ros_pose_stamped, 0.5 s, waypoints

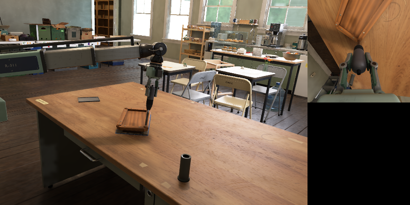R 751 -403 215, -18 -4 -98, 97 -18 -17, 34. Base. Camera -147 -1303 578, 68 66 -31, 71 -70 6
pose: {position: {x: 0.7510, y: -0.4029, z: 0.2147}, orientation: {x: -0.764, y: -0.639, z: 0.083, w: 0.044}}
gripper: {position: 0.0342}
base: {forward: 0.0000, left: 0.0000, turn_left: 0.000}

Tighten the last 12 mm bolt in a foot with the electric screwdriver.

pose: {position: {x: 0.7360, y: -0.4057, z: 0.2154}, orientation: {x: -0.841, y: -0.539, z: 0.050, w: 0.017}}
gripper: {position: 0.0244}
base: {forward: 0.0000, left: 0.0005, turn_left: 0.000}
